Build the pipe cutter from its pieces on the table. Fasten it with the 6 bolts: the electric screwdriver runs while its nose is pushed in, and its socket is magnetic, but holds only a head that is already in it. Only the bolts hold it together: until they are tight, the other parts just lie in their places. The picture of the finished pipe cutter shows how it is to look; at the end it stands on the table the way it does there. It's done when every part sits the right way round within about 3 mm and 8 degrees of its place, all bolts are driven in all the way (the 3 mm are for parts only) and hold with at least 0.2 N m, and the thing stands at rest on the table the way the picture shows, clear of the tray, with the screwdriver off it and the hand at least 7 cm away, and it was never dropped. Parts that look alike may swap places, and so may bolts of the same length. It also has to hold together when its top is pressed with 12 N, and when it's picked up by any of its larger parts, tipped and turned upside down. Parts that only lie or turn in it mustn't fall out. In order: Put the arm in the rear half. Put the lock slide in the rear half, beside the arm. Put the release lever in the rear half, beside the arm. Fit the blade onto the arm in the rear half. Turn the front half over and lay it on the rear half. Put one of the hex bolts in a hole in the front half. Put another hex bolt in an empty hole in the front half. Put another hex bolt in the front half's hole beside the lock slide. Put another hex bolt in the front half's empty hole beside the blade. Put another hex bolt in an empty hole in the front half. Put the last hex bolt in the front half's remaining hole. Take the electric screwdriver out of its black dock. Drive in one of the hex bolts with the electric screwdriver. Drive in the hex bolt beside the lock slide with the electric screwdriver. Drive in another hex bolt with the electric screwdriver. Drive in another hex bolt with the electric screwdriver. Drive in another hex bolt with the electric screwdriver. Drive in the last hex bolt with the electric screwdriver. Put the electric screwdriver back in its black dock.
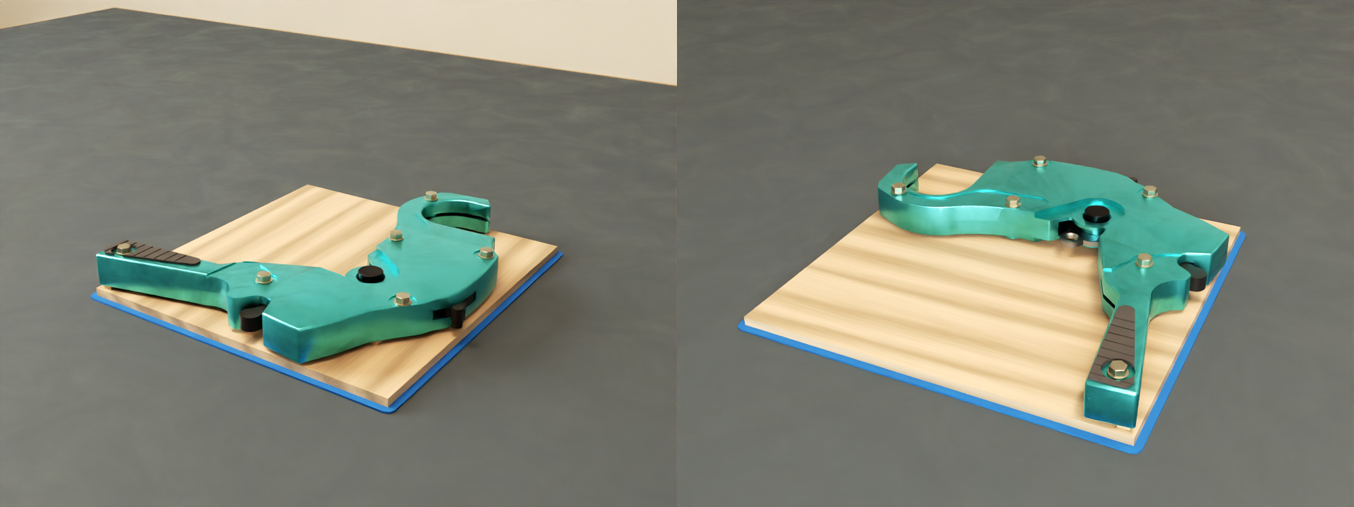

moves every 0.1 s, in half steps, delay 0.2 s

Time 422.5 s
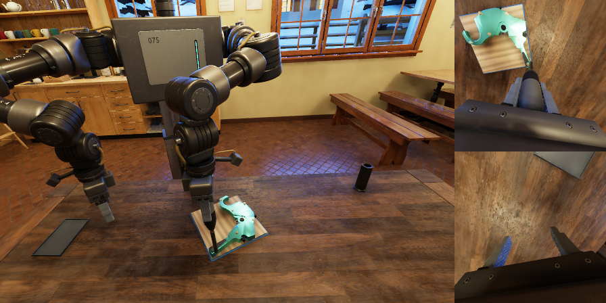C528 R405608362500600500443500582080e350515354 L483596345502600498508498400035e521508390

L488470504505500506500
L487480503501500504500e500480500
L493486498
L498496501
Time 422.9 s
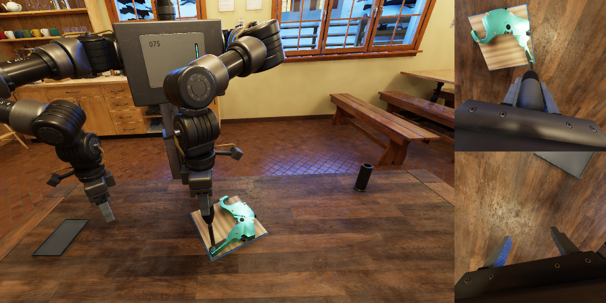C528 R404608362500600500443500582080e350515354 L481590346498600500508500400035e521502390

hold
hold
hold
hold
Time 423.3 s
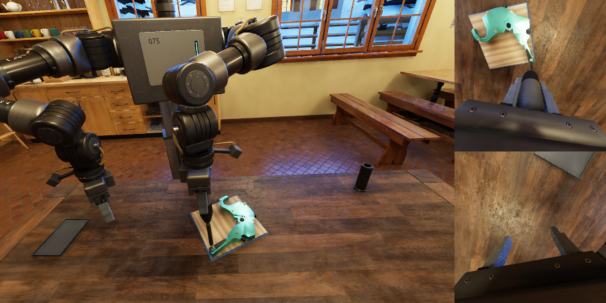C528 R405608362500600500443500582080e350515354 L481590346498600500508500400035e521502390

hold
hold
hold
hold
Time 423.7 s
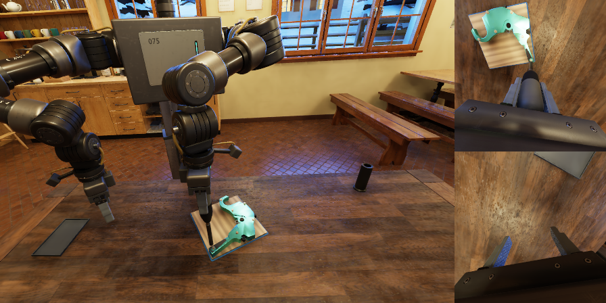C528 R405608362500600500443500582080e350515354 L481590346498600500508500400035e521502390

hold
hold
hold
hold
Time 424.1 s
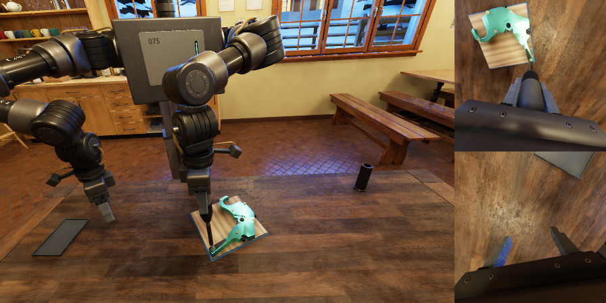C528 R405608362500600500443500582080e350515354 L481590346498600500508500400035e521502390

hold
hold
hold
hold
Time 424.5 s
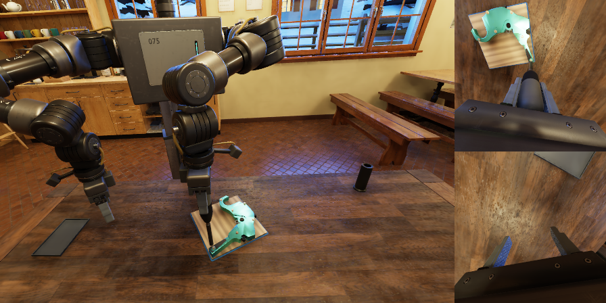C528 R405608362500600500443500582080e350515354 L481590346498600500508500400035e521502390

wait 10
L504500499
L510506500
L508510501
L506510501
L503508500
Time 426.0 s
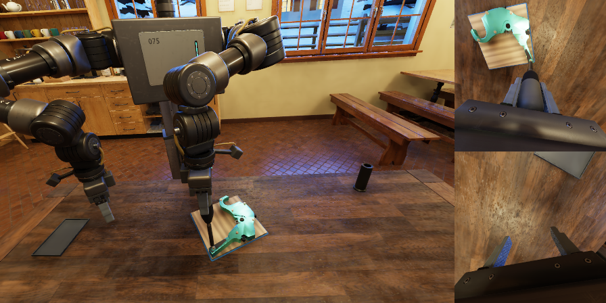C528 R404608362500600500443500582080e350515354 L482591346498600500508500400035e521503390

L500508503
L498510501
L498510501
L501512502
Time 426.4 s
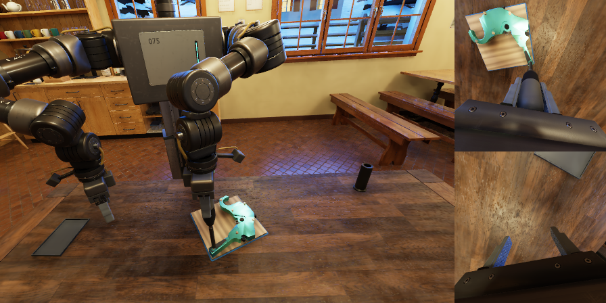C528 R405608362500600500443500582080e350515354 L482594346498600500508500400035e521504390

hold
L501506502501498502500
L502506503
L505510503
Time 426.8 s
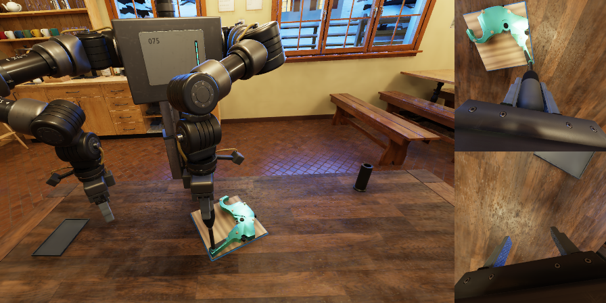C528 R404608362500600500443500582080e350515354 L482594346497600499508499400035e522505390

hold
hold
hold
hold
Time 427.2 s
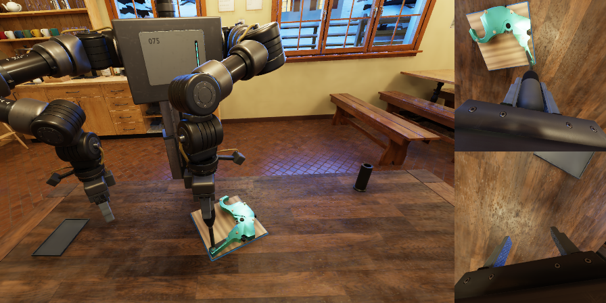C528 R405608362500600500443500582080e350515354 L483595346497600501509501400035e521505390

hold
L507510502
hold
hold
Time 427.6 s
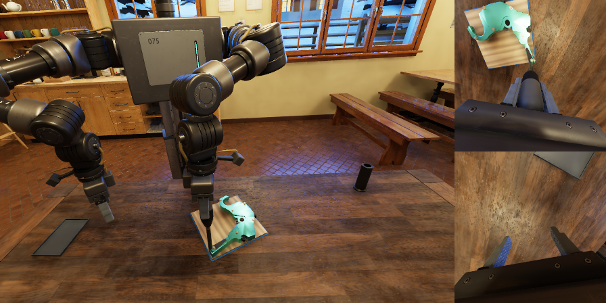C528 R404608362500600500443500582080e350515354 L482595347494600501508502400035e522506390

L504508492
hold
hold
hold
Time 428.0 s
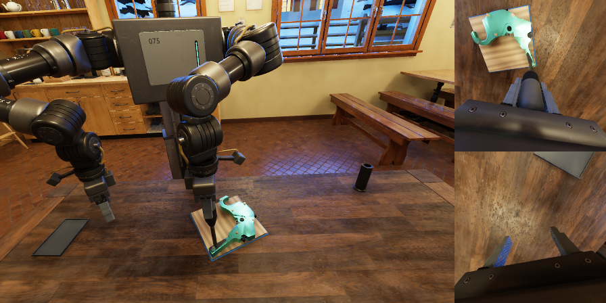C528 R405608362500600500443500582080e350515354 L484596346500600500509500400035e520505390

hold
hold
hold
L496506508
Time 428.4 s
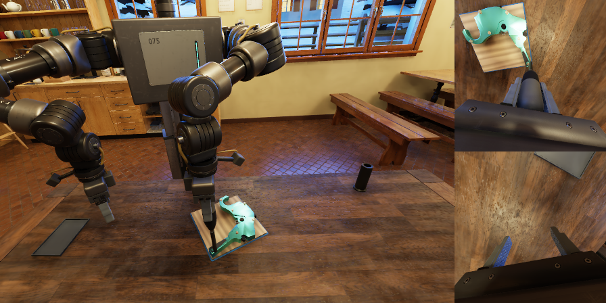C528 R405608362500600500443500582080e350515354 L483596345499600497508497400035e522505390

L495508507
hold
L497508510
L505510509
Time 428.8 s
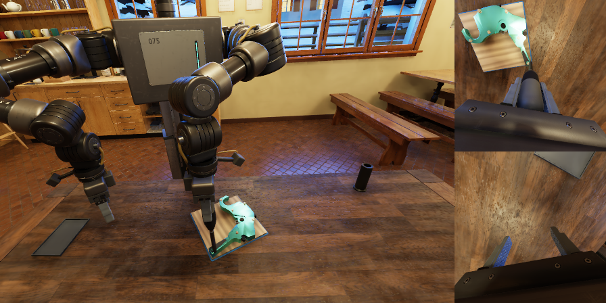C528 R404608362500600500443500582080e350515354 L482596345498600497508497400035e522506390

hold
L508508507
L509510505
hold
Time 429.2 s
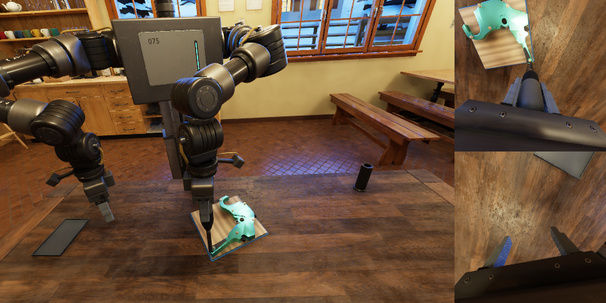C528 R404608362500600500443500582080e350515354 L481596345494600499508499400035e523507390

L509510495
L503508490
hold
hold
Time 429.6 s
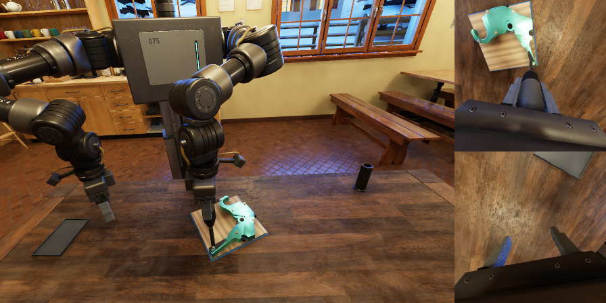C528 R405608362500600499443500582080e350515354 L484597347498600503509503400035e519506390

L491508502
L495510509
hold
hold
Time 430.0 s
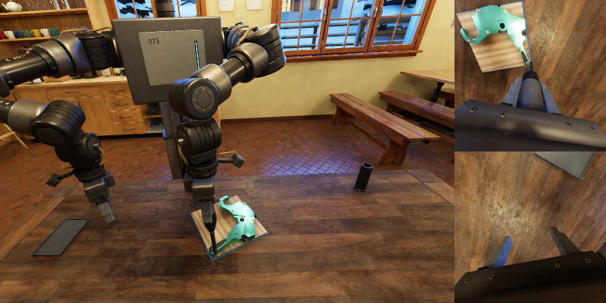C528 R405608362500600500443500582080e350515354 L483597345499600497509497400035e521506390

hold
hold
L495510509
hold
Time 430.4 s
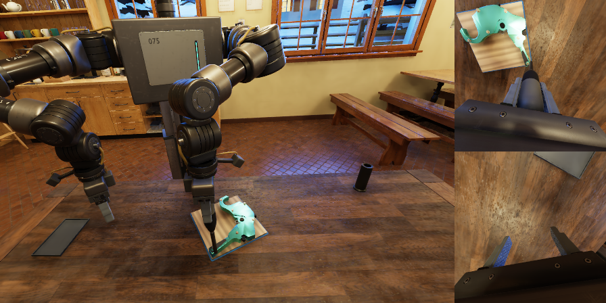C528 R404608362500600500443500582080e350515354 L483597345499600497509497400035e521506390

L496510511
hold
hold
hold
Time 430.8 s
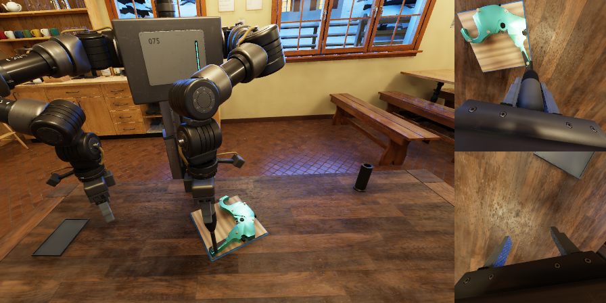C528 R405608362500600500443500582080e350515354 L483597345499600497509497400035e521506390

hold
hold
hold
hold
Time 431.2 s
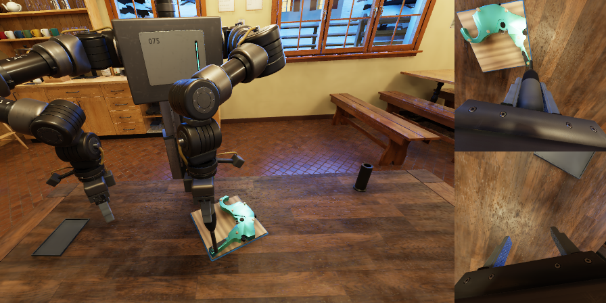C528 R405608362500600500443500582080e350515354 L483597345499600497508497400035e521506390

hold
hold
hold
hold
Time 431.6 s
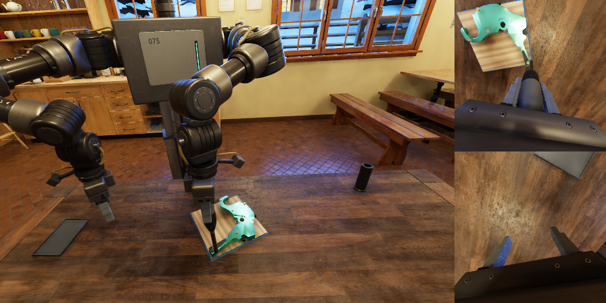C528 R405608362500600500443500582080e350515354 L483597345498600497509497400035e522506390

L499510508
hold
hold
hold
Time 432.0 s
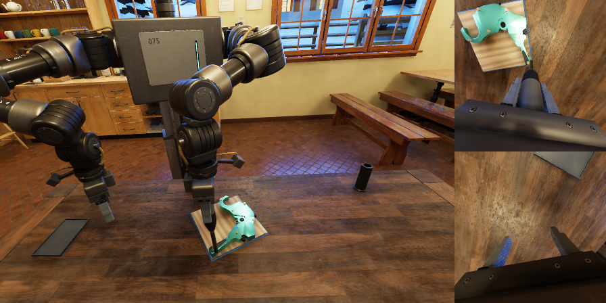C528 R404608362500600500443500582080e350515354 L483597345498600496508497400035e522507390

hold
hold
hold
hold
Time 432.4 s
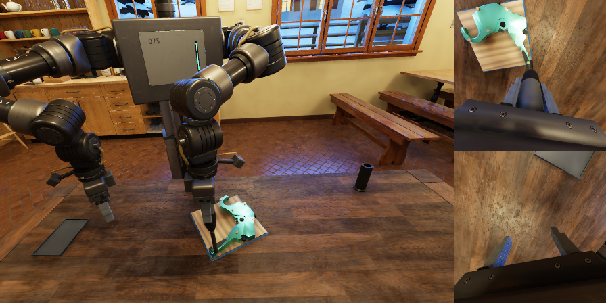C528 R405608362500600500443500582080e350515354 L483597345498600497509497400035e522507390

hold
L499510508
hold
hold
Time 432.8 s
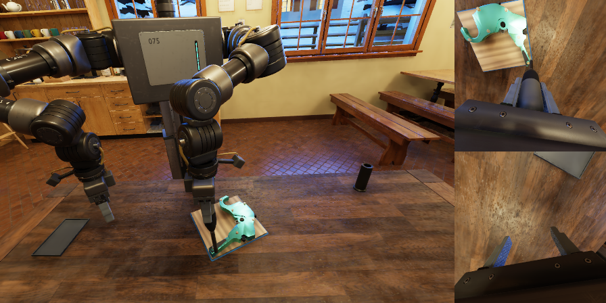C528 R405608362500600500443500582080e350515354 L483597345498600497509497400035e522507390

hold
L501510507
hold
hold
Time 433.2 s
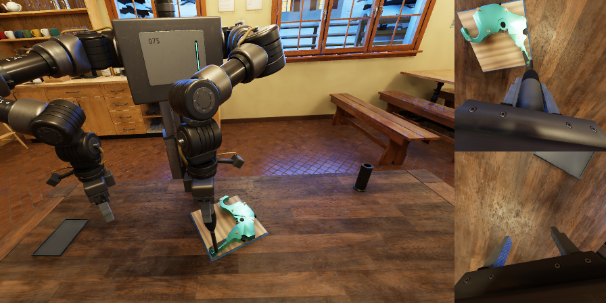C528 R404608362500600500443500582080e350515354 L483597345498600497508497400035e522507390

hold
hold
hold
hold
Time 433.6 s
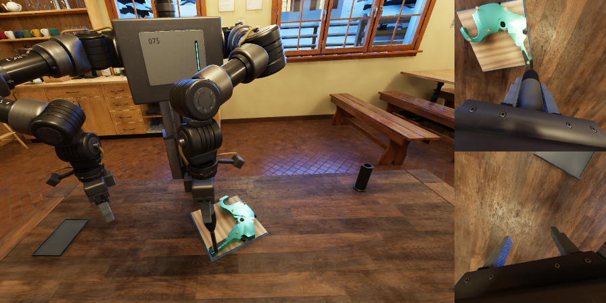C528 R404608362500600500443500582080e350515354 L483597345498600497508497400035e522507390

hold
hold
L502504509
L501496507
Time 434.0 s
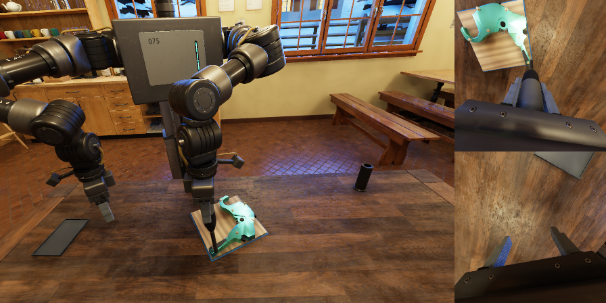C528 R404608362500600500443500582080e350515354 L483597345498600497508497400035e521507390

L499484508e497478500
L499474508508500504500
L492466506506502508500
L487466506502500509500
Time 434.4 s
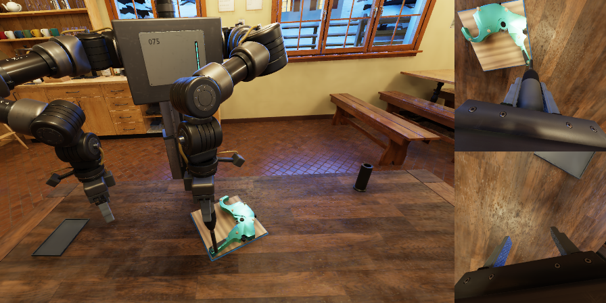C528 R405608362500600500443500582080e350516354 L483595345497600498508498400035e523504390

L491478505501500504500
hold
hold
hold
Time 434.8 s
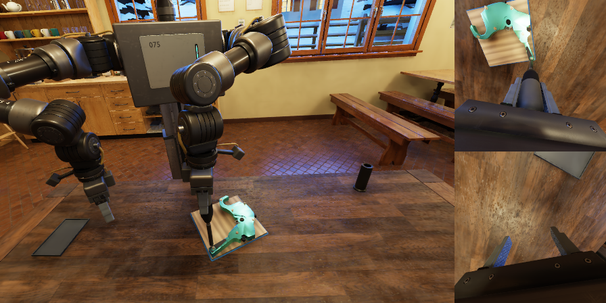C528 R405608362500600500443500582080e350516354 L481590346493600499508500400035e524501390

hold
hold
hold
hold
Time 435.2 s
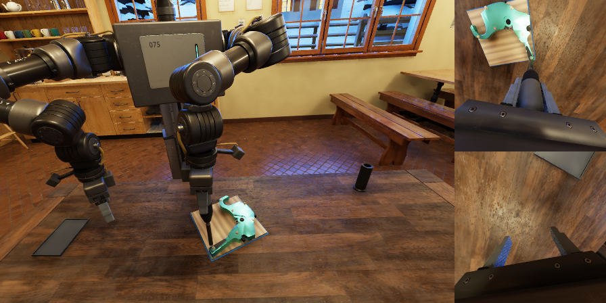C528 R405608362500600500443500582080e350516354 L481590346493600499508500400035e524501390

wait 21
L504502499
L507508499501500502500
L507510499
L503510500
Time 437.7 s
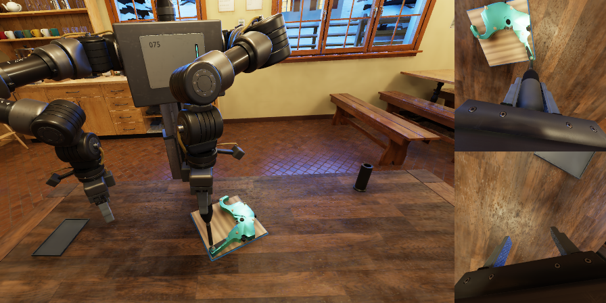C528 R404608362500600500443500582080e350516354 L481591346493600499508500400035e524502390

L501508502
L500508503
L501510502
L501510502
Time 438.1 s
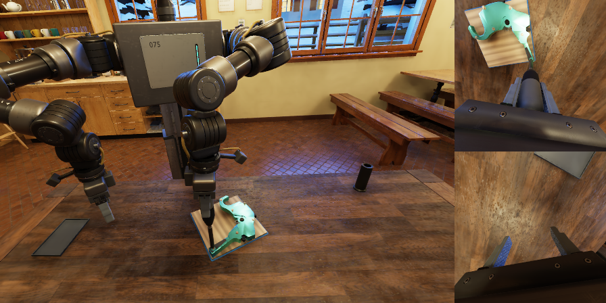C528 R405608362500600500443500582080e350516354 L482593346492600500508501400035e524504390

L500510500
L500510500
hold
L500508500
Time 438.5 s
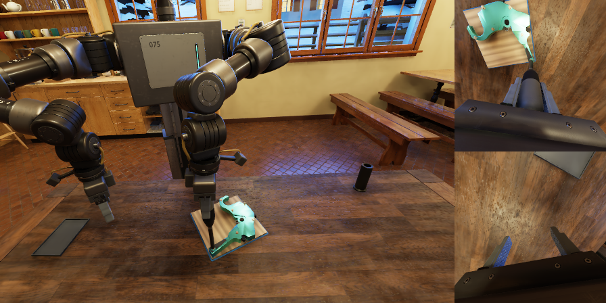C528 R404608362500600500443500582080e350516354 L482594346492600500508501400035e524504390

hold
L500508500498500501500
L500506500
L500506500
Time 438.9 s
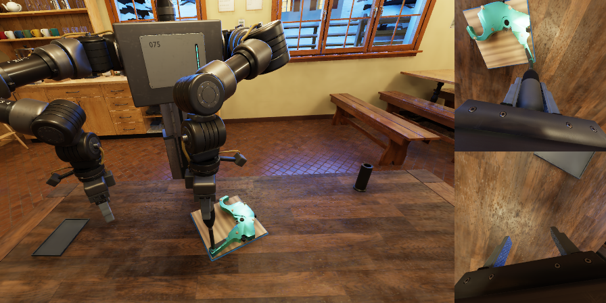C528 R405608362500600500443500582080e350516354 L482595346493600500508500400035e524505390

L500508500
hold
L499508498
hold
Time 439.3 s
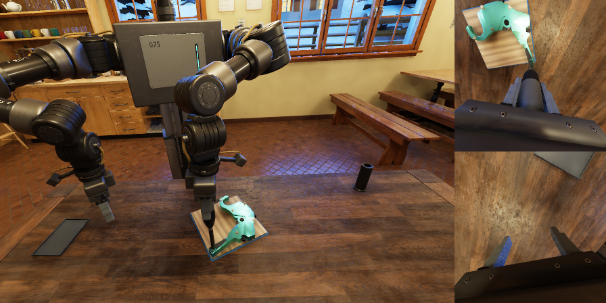C528 R405608362500600500443500582080e350516354 L482595346493600500508500400035e524505390

hold
L500508500
hold
hold
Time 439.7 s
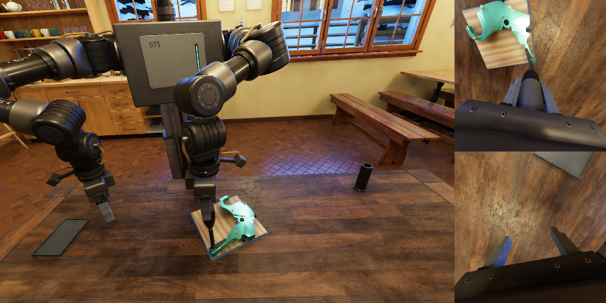C528 R404608362500600500443500582080e350516354 L482596346493600500508500400035e524505390

hold
hold
Le508562504
hold
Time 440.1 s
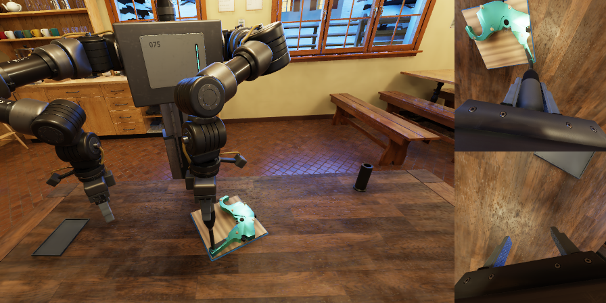C528 R405608362500600500443500582080e350516354 L482596346493600500508500400035e524505390

L502510499
L502508499
hold
L499508498
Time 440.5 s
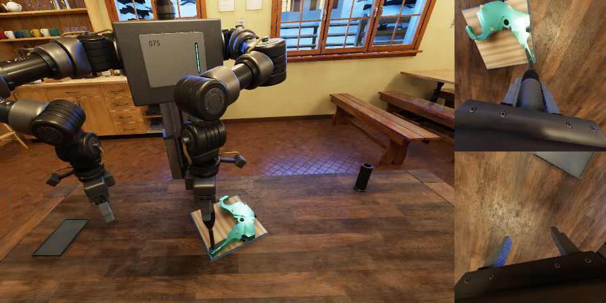C528 R405608362500600500443500582080e350516354 L482596346493600500508501400035e525513391

hold
L499508498
L500508500
L500510500
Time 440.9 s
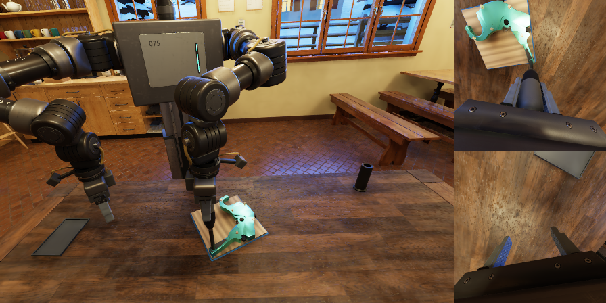C528 R404608362500600500443500582080e350516354 L482596346493600500508501400035e524513391

hold
hold
hold
hold
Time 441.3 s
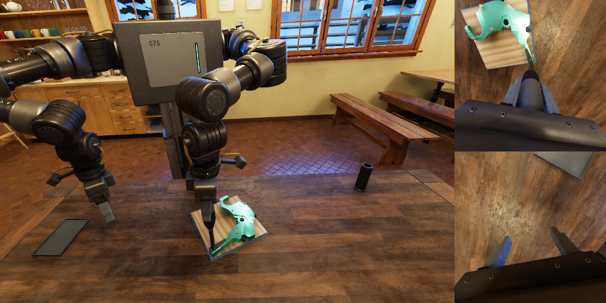C528 R405608362500600500443500582080e350516354 L482597346493600500508500400035e525513391

L499510498
hold
hold
hold
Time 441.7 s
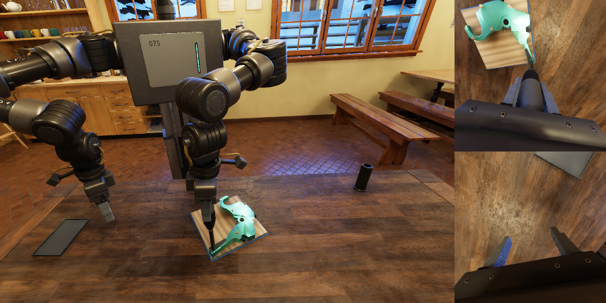C528 R405608362500600500443500582080e350516354 L482597346493600500508500400035e524513391

hold
L500510500
hold
hold
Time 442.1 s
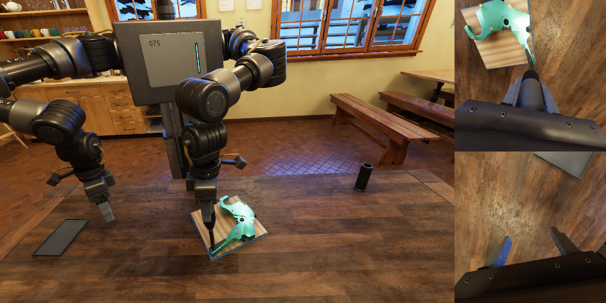C528 R405608362500600500443500582080e350516354 L482597346493600500509501400035e524513391

L499510498
hold
hold
hold
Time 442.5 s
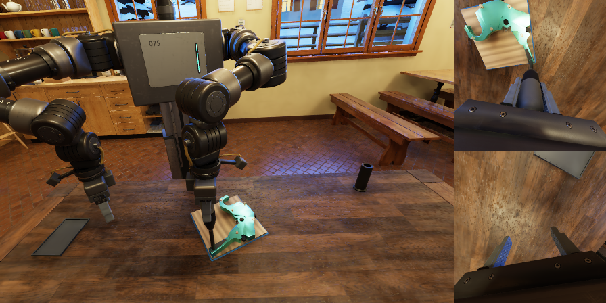C528 R405608362500600500443500582080e350516354 L482597346493600500508500400035e524513391

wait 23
L499504498
L499496498e507490499
L500486500e510478500
L498478501e513470500
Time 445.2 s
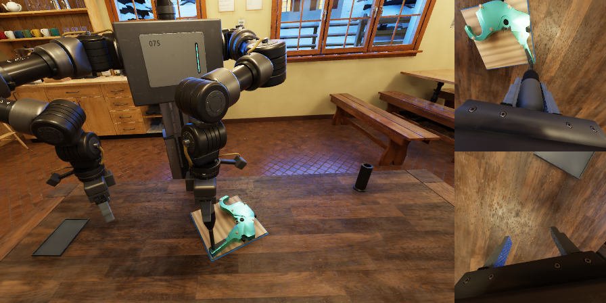C528 R405608362500600500443500582080e350516354 L482596346493600500508501400035e524512391

L503466510498500504500e525460503
L509460528498500504500e545456508
L521466552e562452514
L529490579e570464518
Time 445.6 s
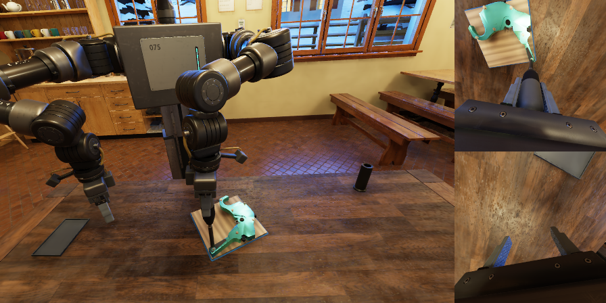C528 R404608361500600500443500582080e350516354 L483590348491600498508499400035e530504391

L532496589e574474523
L533500594501500502500
L535502592
L533496584
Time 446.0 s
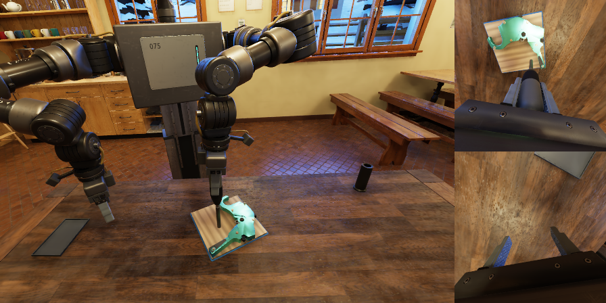C528 R405608362500600500443500582080e350516354 L488590364491600498508499400035e541499395

L529500572
L521498550e530496515
L511498527
L503498510
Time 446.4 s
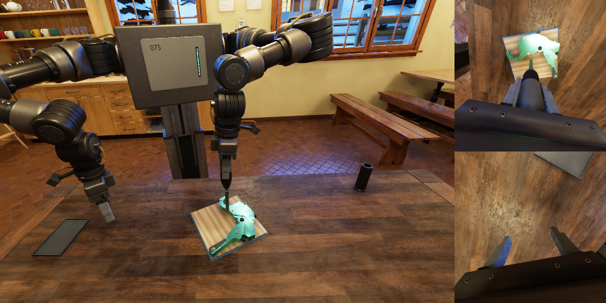C528 R405608362499600500443500582080e350517354 L495590381490599498508499400035e556500401

hold
L500498500
hold
hold
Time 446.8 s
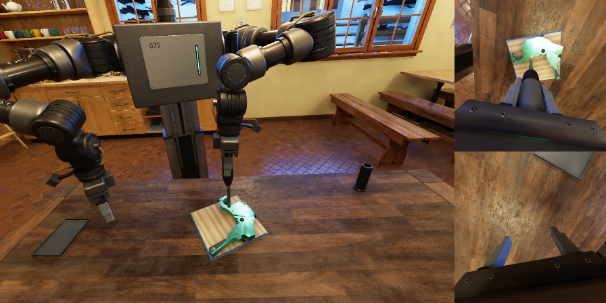C528 R405608362500600500443500582080e350516354 L495590383490599499508500400035e556500402

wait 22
L503498500
L514502502
L521506504499500498500
L515510503
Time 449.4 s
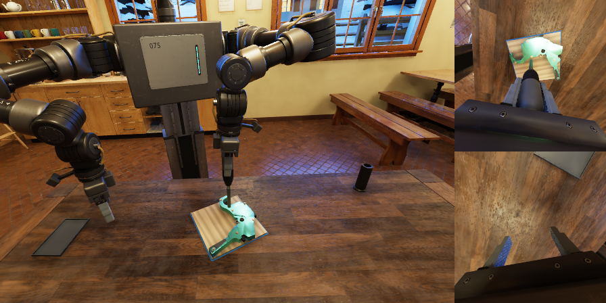C528 R405608362500600500443500582080e350516354 L496590382490599499508499400035e557500402

L507510502
L500508500
L500508500
L500508500
